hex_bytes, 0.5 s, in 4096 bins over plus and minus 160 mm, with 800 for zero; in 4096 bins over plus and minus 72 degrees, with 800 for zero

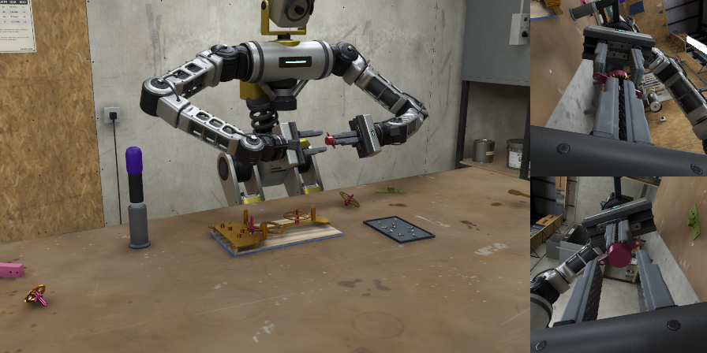R 142 281 1430, 87 0 49, 23 89 -39, 34. L 191 281 1457, -88 0 -48, -24 -86 44, 3. Base. Camera 450, 0 25 97, 100 1 0

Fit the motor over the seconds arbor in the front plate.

807807916807801831B0E800800800800800800FFF800800800
